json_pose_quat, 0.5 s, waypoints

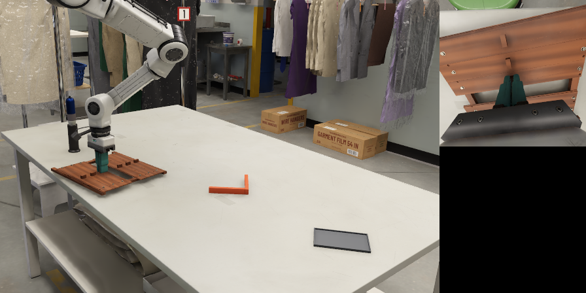R 494 195 37, -1 0 -100, -15 99 0, 7. Base. Camera -189 -1248 644, 61 72 -32, 77 -64 3
{"arm": {"position": [0.494, 0.195, 0.037], "rotation": [0.004, 0.077, -0.997, 0.002], "gripper": 0.007}, "base": [0.000, 0.000, 0.000]}

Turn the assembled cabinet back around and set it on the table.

{"arm": {"position": [0.584, 0.178, 0.036], "rotation": [0.002, -0.228, -0.974, 0.001], "gripper": 0.000}}
